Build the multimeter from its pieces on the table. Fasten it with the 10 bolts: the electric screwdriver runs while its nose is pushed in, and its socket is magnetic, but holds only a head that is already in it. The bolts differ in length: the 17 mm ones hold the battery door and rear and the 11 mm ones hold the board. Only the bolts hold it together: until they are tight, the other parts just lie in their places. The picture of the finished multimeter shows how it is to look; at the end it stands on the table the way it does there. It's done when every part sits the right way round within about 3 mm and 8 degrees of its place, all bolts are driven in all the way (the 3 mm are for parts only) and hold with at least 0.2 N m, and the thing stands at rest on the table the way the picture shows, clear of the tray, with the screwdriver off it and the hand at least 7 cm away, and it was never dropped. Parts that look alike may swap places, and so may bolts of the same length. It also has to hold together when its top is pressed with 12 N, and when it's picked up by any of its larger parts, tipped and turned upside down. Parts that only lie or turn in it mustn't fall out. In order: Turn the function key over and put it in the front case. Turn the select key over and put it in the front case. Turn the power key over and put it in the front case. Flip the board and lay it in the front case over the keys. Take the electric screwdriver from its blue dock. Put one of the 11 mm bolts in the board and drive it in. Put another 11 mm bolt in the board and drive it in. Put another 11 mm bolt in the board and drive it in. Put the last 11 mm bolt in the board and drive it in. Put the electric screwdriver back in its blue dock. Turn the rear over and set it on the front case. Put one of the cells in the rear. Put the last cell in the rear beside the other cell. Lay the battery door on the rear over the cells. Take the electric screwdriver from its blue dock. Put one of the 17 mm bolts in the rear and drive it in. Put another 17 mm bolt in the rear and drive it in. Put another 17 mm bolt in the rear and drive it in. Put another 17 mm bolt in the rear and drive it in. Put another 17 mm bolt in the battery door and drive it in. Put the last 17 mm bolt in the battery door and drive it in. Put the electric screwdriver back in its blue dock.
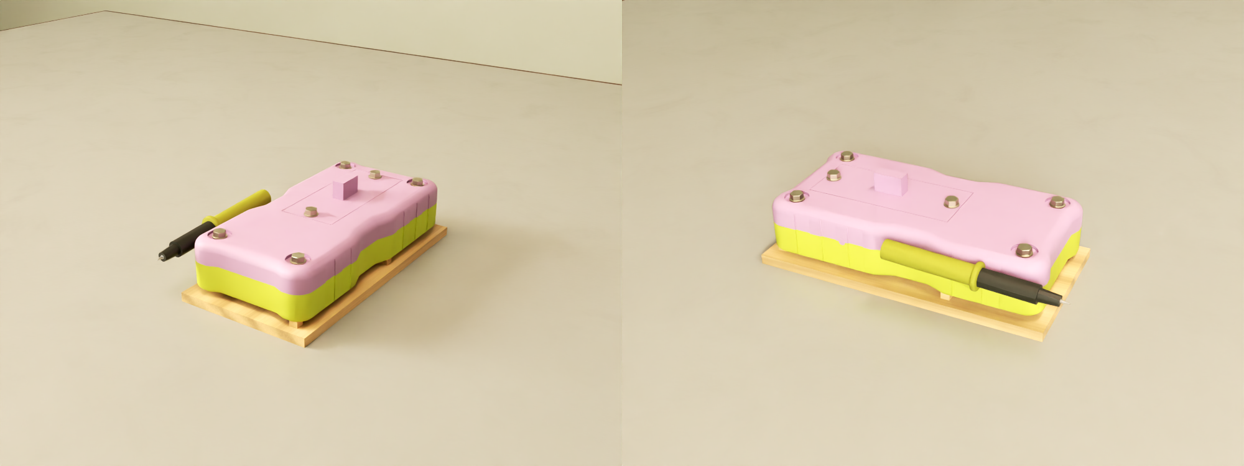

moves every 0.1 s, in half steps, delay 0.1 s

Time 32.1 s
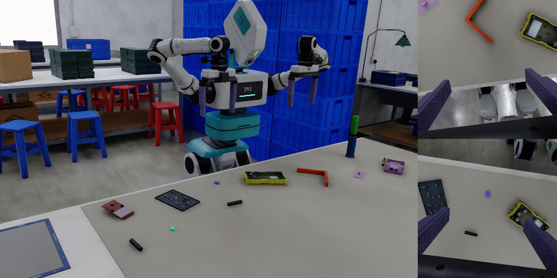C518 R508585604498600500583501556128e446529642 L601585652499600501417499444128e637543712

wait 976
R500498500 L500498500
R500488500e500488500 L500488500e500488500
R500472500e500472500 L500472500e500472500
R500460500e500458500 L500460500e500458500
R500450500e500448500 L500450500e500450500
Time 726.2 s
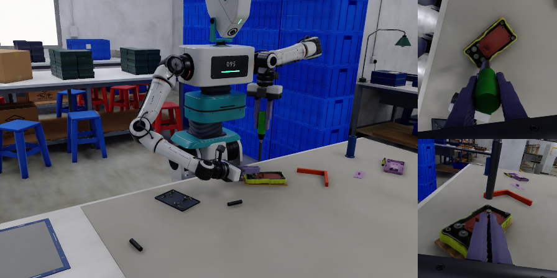C518 R552641600580520557558500418003e434601593 L553600601500600498589499454032e607522654

R504488505489500517500
R505486509487500518500
R505486507488500515500
R503486503493500511500
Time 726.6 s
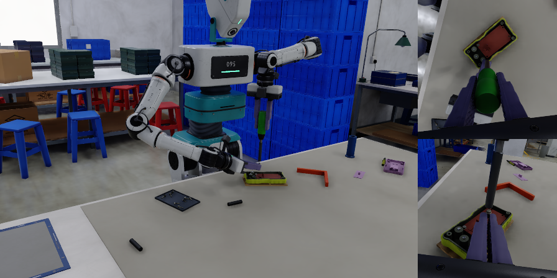C518 R554638601577534554558500418003e432596588 L553600601500600498589499454032e607522654

R501490502
R498494501
R497496499
R499496498501498497500
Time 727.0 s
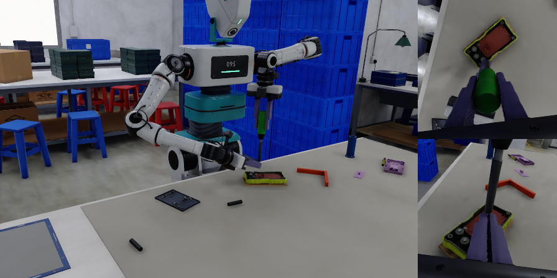C518 R554637601576538554558501418003e432593586 L553599601500600498589499454032e607522654

R499496498504500492500
R500496500507500489500
R501496502508500488500
R503496501507500491500 L501500502502506499500
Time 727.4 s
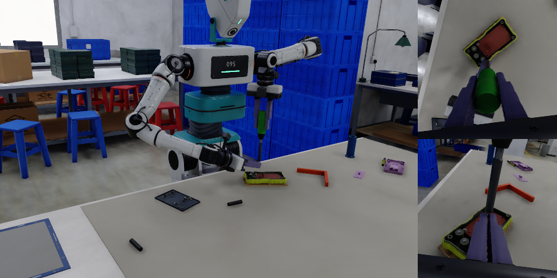C518 R554636601577531555558500419003e432595587 L553599600500600498589499454032e607522654

R503496501 L501502502502520499500
L499502503500536500500
L498502501500548500500
R500498500501500497500 L498502501500554500500
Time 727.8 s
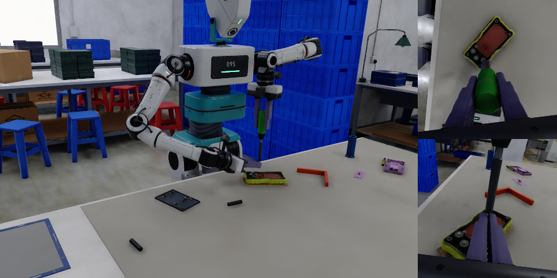C518 R554636601578528556558500419003e432597589 L552599601500600498579499438032e608523654

L498502501502556499500
R500500500 L498500501502558499500
L500500500501558502500
L501500502501556502500
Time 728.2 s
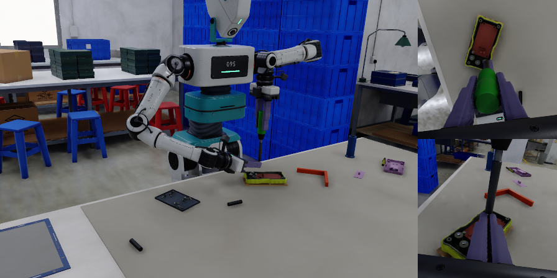C518 R554636601578527556558500419003e432597589 L552600601500600498545499411032e608525653

L499500503500556500500
L498500501500554500500
L498498501501544502500
R501498502 L500498500501528502500
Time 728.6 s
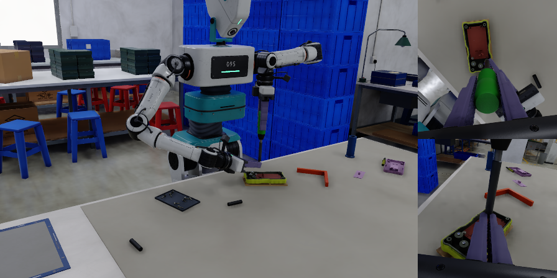C518 R554636601578527556558500419003e432597589 L551600602499600499506499400032e609528653

R501498502 L498500501500504500500
R500496500 L498500501500488500500
R500496500 L500500500501484502500
L500500500501486502500e499492503
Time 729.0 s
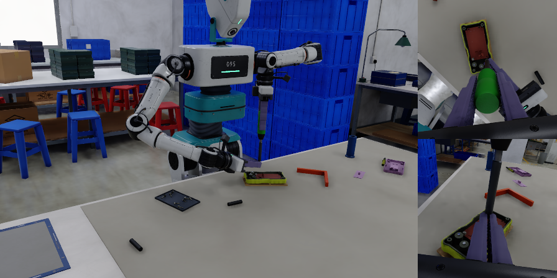C518 R554636601578528556558500419003e432597589 L551599602499600499504499400032e609528653

hold
hold
hold
hold
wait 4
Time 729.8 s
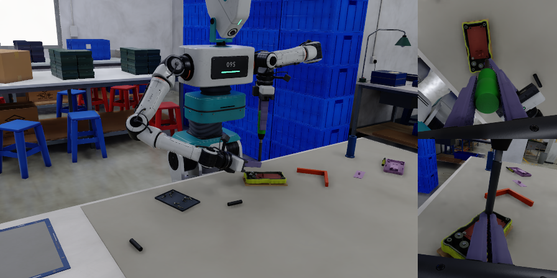C518 R554636601578528556558500419003e432597589 L551599602499600499508499400032e608527653

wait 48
R500498500500500500515
R500498500500500500511
hold
hold
hold
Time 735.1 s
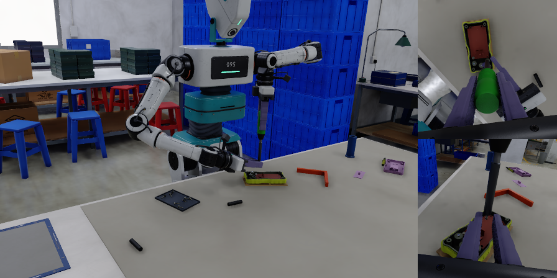C518 R554635601578528556558500419014e432597589 L551600602498600499508499400032e608527653

hold
hold
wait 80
R497500499
R489498493
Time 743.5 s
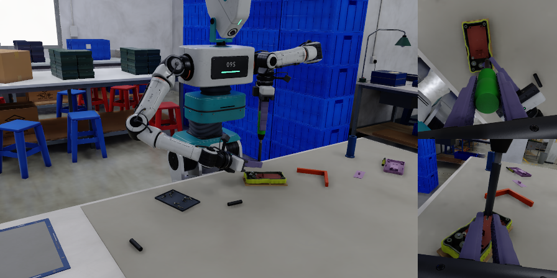C518 R554635601578528556558500419014e432597589 L551600602498600499508499400032e609527653

R477496485498502501496
R466498476496504506500
R457504469490506514500e464456484 L500502500
R452512462483508528506 L500514500
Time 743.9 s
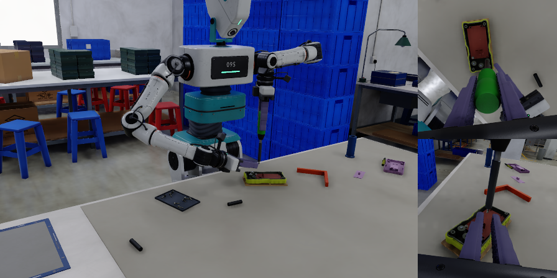C518 R548635597578532553556500417013e428594589 L551600602498600499508499400032e609527653

R449520461476512539500 L500528500
R447522460476516543500 L501536502
R444522459476516545500 L501540502
R444522459476516545500 L503542501
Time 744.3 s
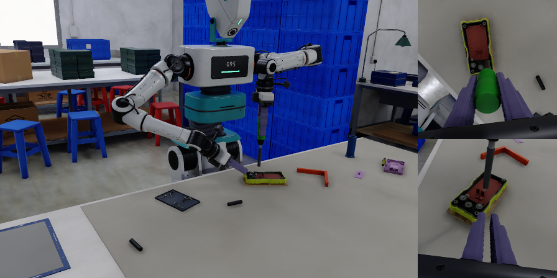C518 R537640589569561538548501412010e420579583 L551607602498600499508499400032e609530653

R444520459479518546500 L502540499
R444518459484526544500 L500532500
R447516460489538538500 L498522501
R453514464493558528500
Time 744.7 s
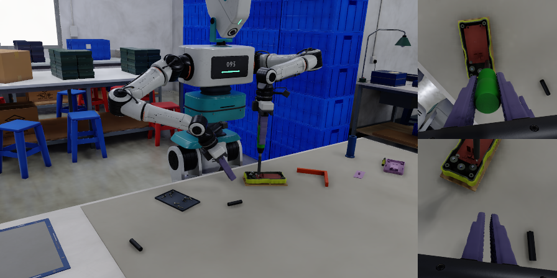C518 R525644580549585518531502405010e418570580 L552615602498600499508499400032e609534652

R460510466497578520500 L500500500
R461510470499586515500
R462508472502588512500
R460510472506588511500
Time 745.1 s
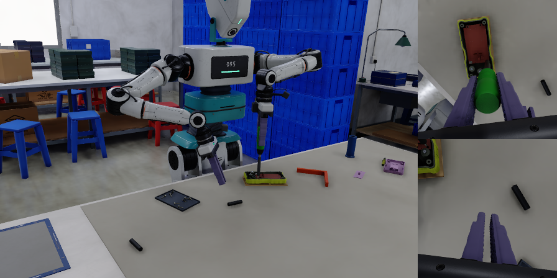C518 R515647573538592491474501403010e416570581 L551616602498600499508499400032e609535652

R461510474507590512500
R457510476509590512500
R457508477510588509500
R458508479511588507500
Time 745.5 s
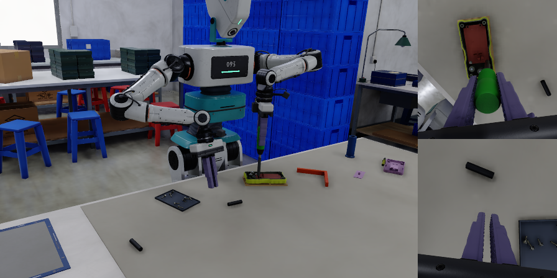C518 R505649567518596477419502441010e419575581 L552616602498600499508499400032e609535652

R458510484513588506500e516512496
R460510483514588503500
R461508482513588500500
R461508487512588498500
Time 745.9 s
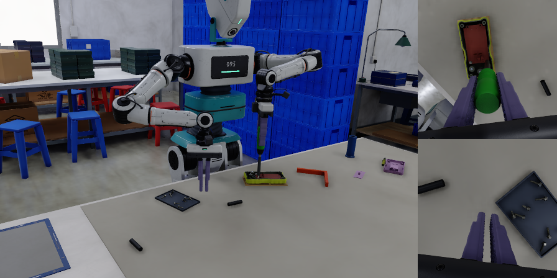C518 R495651563501598481400502505010e422578581 L552616602498600499508499400032e609535652

R461506487512588498500
R465506485511586496500
R467508485510586492500
R467508485509588490500
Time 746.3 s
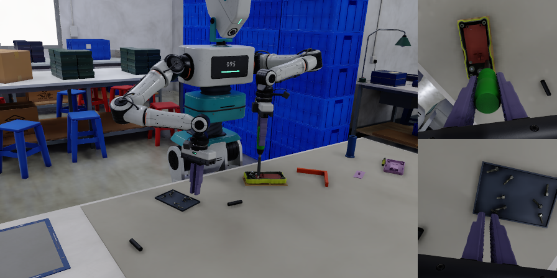C518 R486652561495600492425501566010e420579583 L552616602498600499508499400032e609535652

R471506485507582491500
R476504488504566492500
R484504491502544495500
R492502495501522497500
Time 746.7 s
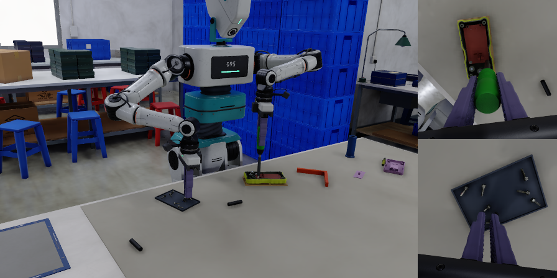C518 R480654559498600498471501596010e414577586 L552616602498600499508499400032e609535652

hold
hold
hold
hold
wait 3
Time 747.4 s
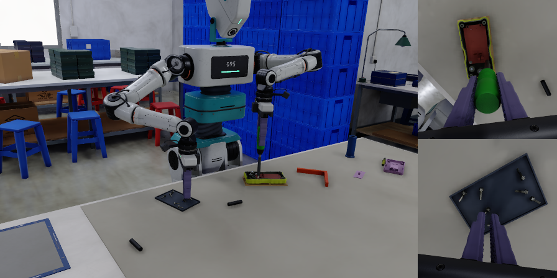C518 R479654559499600499477501597010e413576586 L552616602498600499508499400032e609535652

hold
hold
hold
hold
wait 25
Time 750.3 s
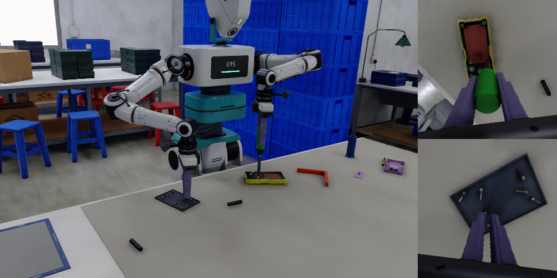C518 R479654559499600499477501597010e413576586 L552616602498600499508499400032e609535652

hold
hold
hold
hold
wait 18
